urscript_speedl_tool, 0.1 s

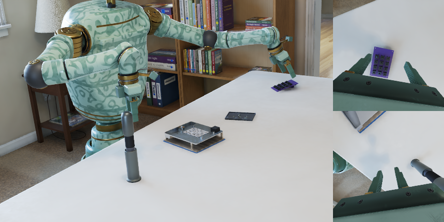R -158 554 1514, 0 100 1, 39 0 -92, 33. L 524 634 2173, 44 89 10, 21 1 -98, 92. Base. Camera 1476, -3 34 94, 100 8 0

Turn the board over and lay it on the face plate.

speedl(in_tool([0.000, 0.000, 0.000, 0.00, 0.00, 0.00]), a=5) # right
rq_move(177) # right
speedl(in_tool([0.037, -0.046, 0.064, 0.00, 0.05, -0.02]), a=5) # left
rq_move(42) # left
set_base([0.000, 0.000, 0.00])
